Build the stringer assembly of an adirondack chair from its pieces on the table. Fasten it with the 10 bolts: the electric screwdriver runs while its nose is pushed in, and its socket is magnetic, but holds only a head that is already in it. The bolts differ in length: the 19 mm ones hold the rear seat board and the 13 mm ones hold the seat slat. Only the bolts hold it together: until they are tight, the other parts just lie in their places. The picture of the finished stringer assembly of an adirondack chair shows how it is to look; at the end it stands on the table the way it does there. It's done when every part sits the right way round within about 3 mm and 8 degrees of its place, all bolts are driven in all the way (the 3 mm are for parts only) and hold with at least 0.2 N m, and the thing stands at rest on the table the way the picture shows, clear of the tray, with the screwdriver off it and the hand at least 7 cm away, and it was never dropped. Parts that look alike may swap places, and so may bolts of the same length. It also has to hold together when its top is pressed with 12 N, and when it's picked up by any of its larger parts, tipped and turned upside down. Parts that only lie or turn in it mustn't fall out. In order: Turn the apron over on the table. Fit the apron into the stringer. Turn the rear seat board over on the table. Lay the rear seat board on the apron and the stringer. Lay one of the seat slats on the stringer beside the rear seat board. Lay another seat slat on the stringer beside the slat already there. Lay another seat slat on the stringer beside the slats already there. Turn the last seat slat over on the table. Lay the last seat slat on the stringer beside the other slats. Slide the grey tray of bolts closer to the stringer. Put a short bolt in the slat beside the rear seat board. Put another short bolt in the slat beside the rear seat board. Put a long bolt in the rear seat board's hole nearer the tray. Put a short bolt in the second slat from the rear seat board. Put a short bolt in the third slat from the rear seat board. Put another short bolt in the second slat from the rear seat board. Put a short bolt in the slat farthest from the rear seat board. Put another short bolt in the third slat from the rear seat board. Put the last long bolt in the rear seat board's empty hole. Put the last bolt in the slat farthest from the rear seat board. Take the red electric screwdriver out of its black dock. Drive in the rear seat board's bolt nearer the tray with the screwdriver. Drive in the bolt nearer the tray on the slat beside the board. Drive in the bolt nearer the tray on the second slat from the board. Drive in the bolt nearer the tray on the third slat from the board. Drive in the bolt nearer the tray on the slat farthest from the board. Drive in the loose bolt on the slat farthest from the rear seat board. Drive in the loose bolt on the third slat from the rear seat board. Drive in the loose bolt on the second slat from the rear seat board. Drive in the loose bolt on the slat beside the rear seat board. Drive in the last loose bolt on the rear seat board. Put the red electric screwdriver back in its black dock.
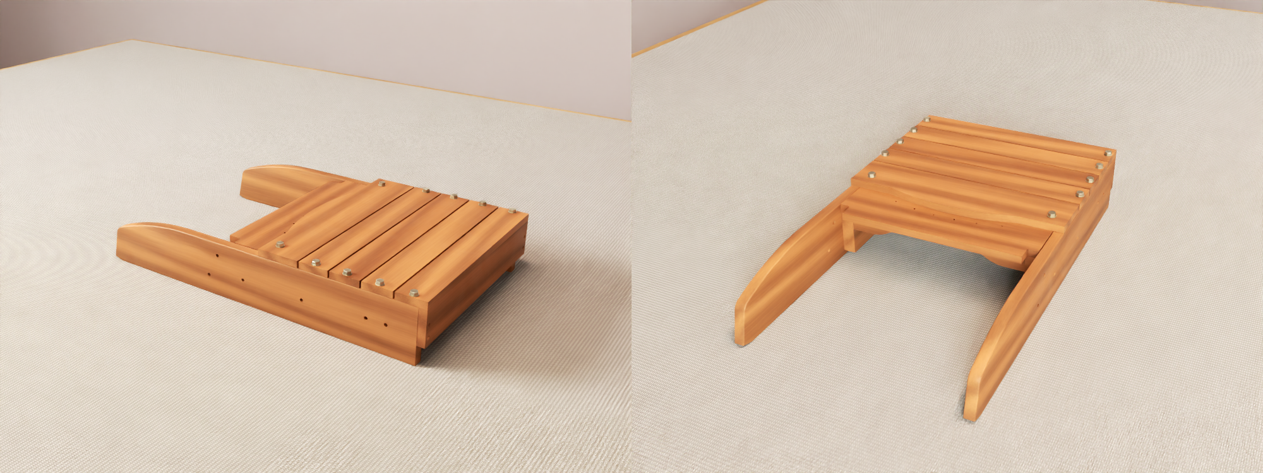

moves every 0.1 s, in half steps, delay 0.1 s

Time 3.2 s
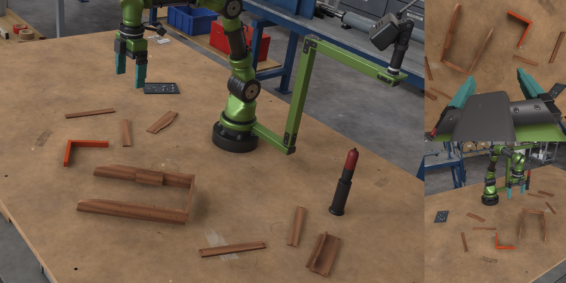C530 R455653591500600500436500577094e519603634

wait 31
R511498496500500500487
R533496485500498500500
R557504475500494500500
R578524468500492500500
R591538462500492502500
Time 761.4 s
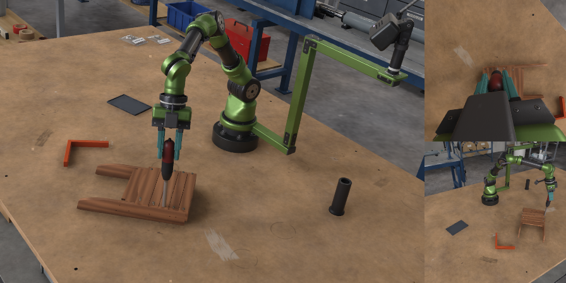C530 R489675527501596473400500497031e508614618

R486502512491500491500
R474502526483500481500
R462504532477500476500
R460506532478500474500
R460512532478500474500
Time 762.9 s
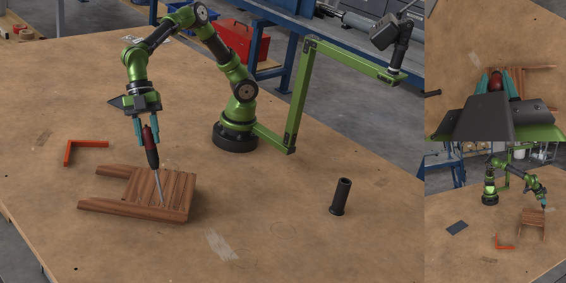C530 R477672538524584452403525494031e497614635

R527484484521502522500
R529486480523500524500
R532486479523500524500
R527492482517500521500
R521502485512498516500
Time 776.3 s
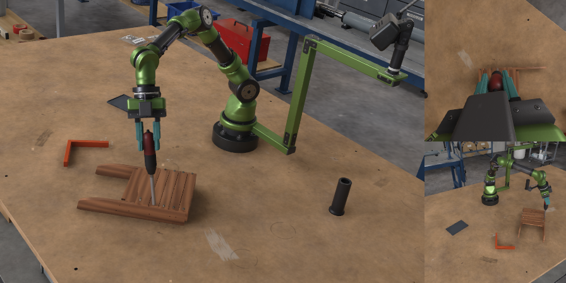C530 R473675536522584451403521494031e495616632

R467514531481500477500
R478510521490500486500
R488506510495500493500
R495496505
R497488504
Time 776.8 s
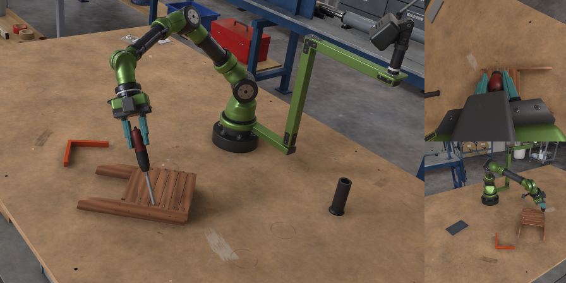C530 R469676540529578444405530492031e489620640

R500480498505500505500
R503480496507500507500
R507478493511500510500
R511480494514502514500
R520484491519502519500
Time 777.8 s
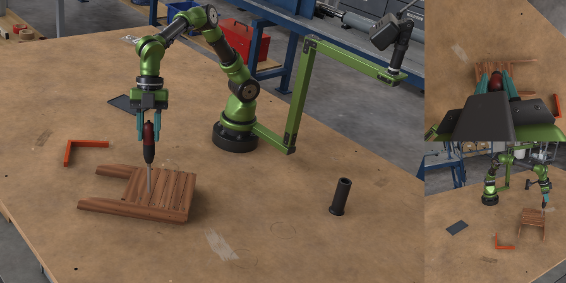C530 R476669536502595470400501497031e504613626

R507504497505500507500
hold
hold
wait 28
R498498500
R493500493
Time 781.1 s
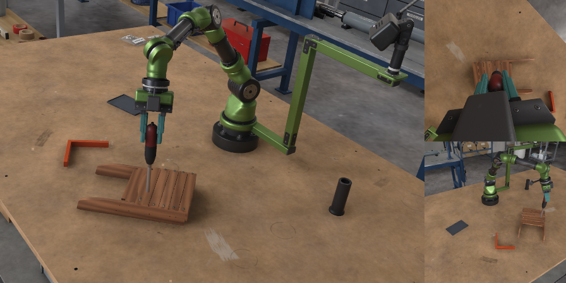C530 R477670536501596471400500497031e505612625

R486502488
R484502483
R485502481
R486502484
R490500486
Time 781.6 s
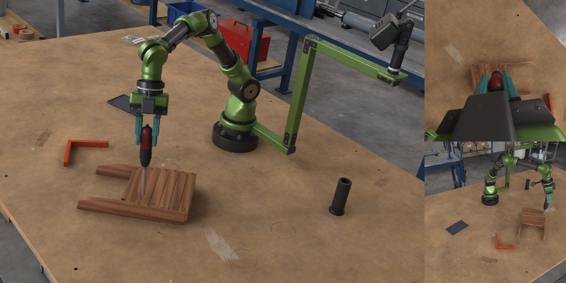C530 R473670532501596471400500497031e502616620

R493500491
hold
R500502500
R500504500
R500504500
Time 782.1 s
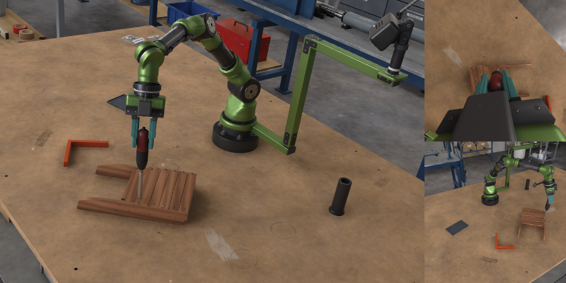C530 R472671531501596471400500497031e501617619

hold
R500502502
R500504502
R502506500502500500500
hold
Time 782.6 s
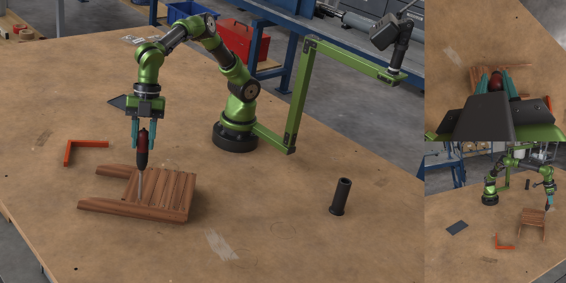C530 R472671531501596470400500497031e501617619

R502508498
R502510500
R502510500
R500510500
hold
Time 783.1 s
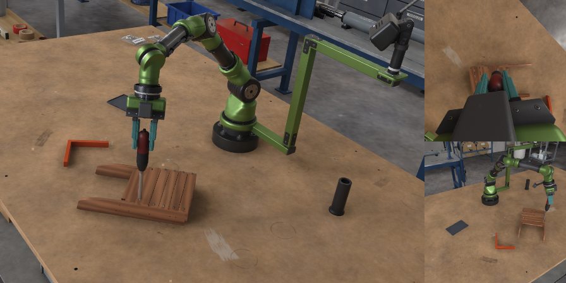C530 R473672531500596471400499497031e502617619

hold
hold
hold
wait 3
R500508500
hold
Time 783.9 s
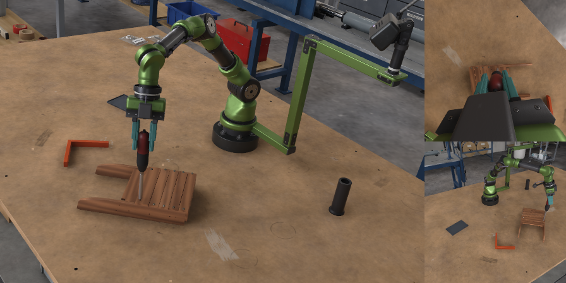C530 R473672530501596472400500497031e501618619

R500510500
R500512500
R500512500
R500512500
R498514500
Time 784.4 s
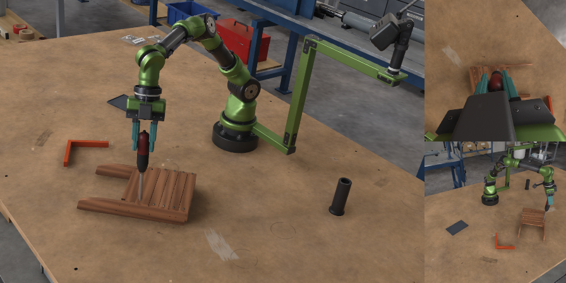C530 R473673531501596471400500497031e501618619

hold
R500512498
R500512498
hold
hold
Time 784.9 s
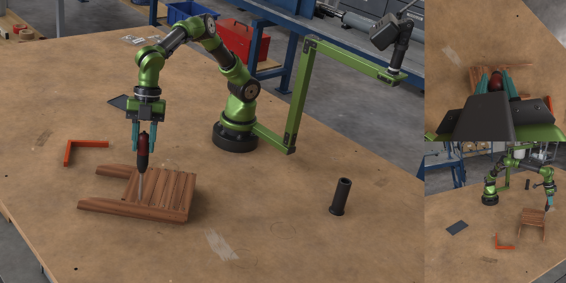C530 R473673530501596472400500497031e501618619

R500512500
hold
R500512500
R500514498
hold
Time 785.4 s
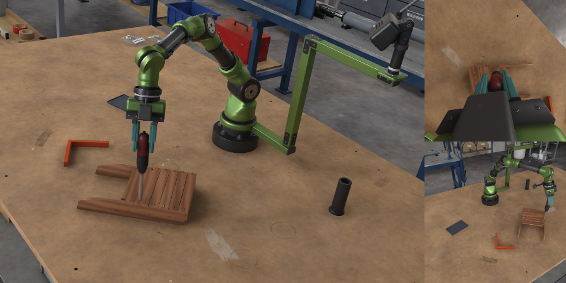C530 R473674531501596471400500497031e501618619

R500514500
hold
R500514500
hold
R500514500
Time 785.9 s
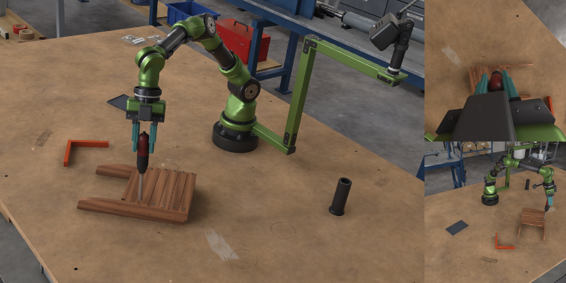C530 R473674530501596471400500497031e501618619

R500516500
hold
R498516500
hold
hold
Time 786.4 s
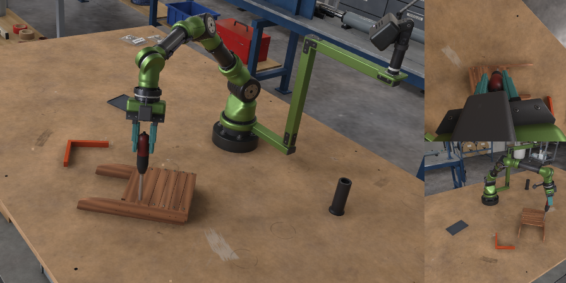C530 R473674530501596471400500497031e501618619

R500516498
hold
R498514500
hold
hold
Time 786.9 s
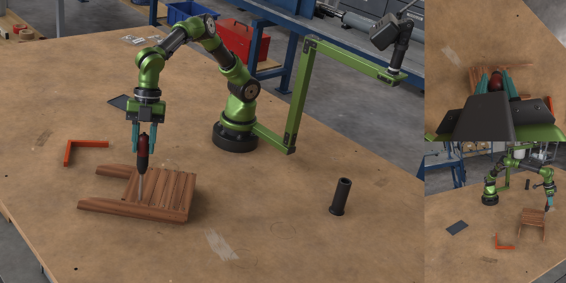C530 R473674530501596471400500497031e501618619

R500514500
hold
R500514500
hold
R498514500
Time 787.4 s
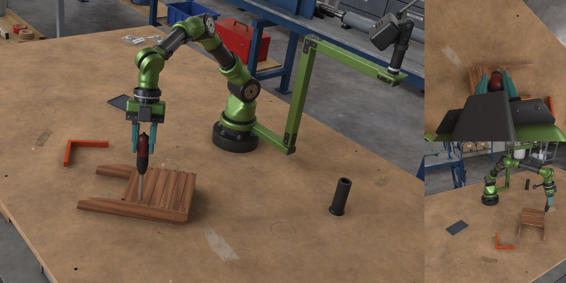C530 R473674530501596471400500497031e501618619

hold
R498514500
R500514500
hold
R500514500
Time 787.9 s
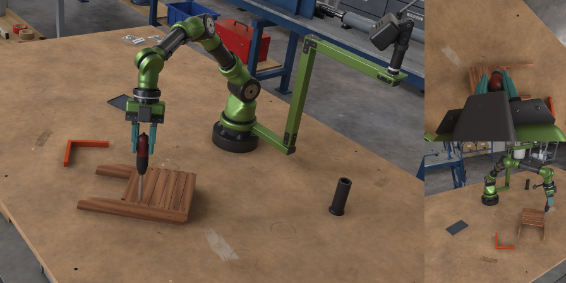C530 R473675530501596471400500496031e501618619

hold
hold
hold
hold
hold
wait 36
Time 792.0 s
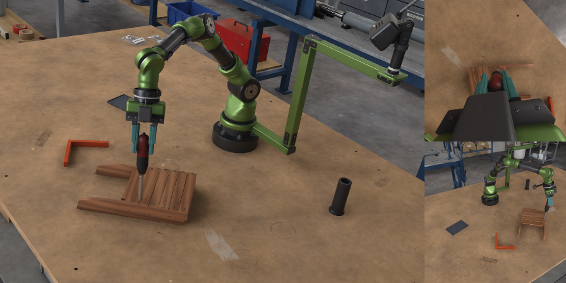C530 R473675530501596471400500497031e501618619

hold
hold
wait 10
R500512500
R502506500500500502500
R508502501501500508500
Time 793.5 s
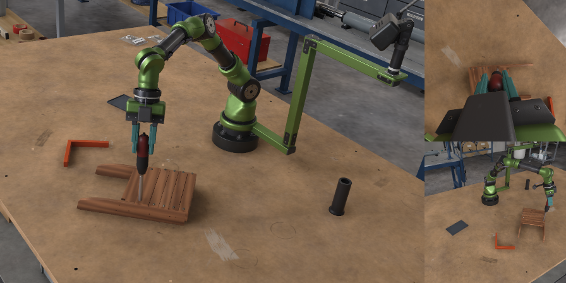C530 R473675530501596471400500497031e501617619

R526504502499500518500
R542508505499500530500
R552510504500500536500
R552512502500500536500
R548516504501498535500
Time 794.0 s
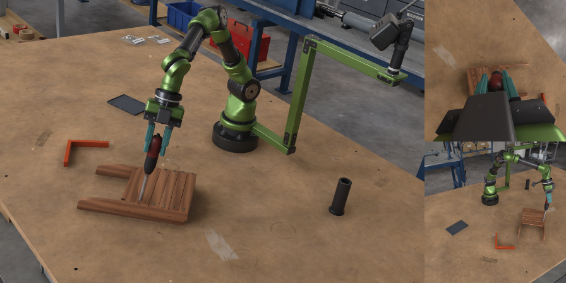C530 R484675531475592470404473497031e515608623

R542516503499498530500
R528510500499500520500
R514504500500500510500
R506494501
R504486501
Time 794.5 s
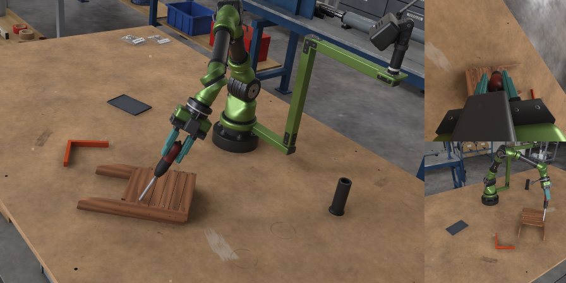C530 R491677531460586469410457497031e522606623

R500480500501500496500
R502474500499500494500
R515460510499494494500
R533450520497486493500
R558460532497482493500
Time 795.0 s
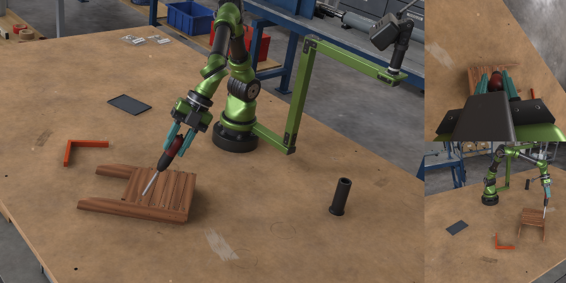C530 R493670533465588468408461494031e524603628

R577478539495478491500
R585488538495476491500
R586490534497476491500
R586490532498476489500
R584488530498476489500
